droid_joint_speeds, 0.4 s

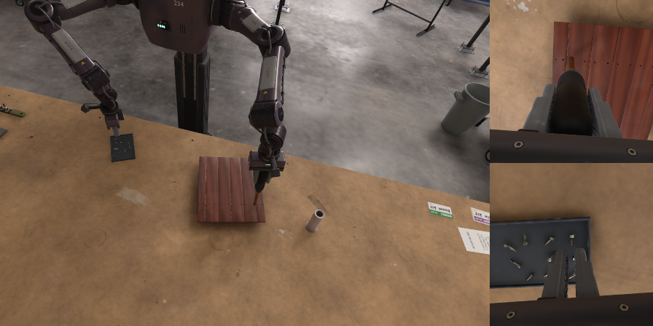R joints 78 41 -108 103 -66 -14 28, 412 -167 48, 0 0 -100, -85 -52 0, 7. L joints 103 41 -126 44 -75 26 109, 596 480 214, 2 1 -100, 26 -96 0, 33. Torso joints 763. Base. Camera 1228 452 1038, -64 -4 -77, -21 97 12

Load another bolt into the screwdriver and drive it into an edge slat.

[0.00, 0.00, 0.00, 0.00, 0.00, 0.00, 0.00, 0.92, -0.02, -0.01, 0.00, -0.03, 0.01, 0.02, 0.00, 1.00, 0.000, 0.000, 0.000, 0.000]
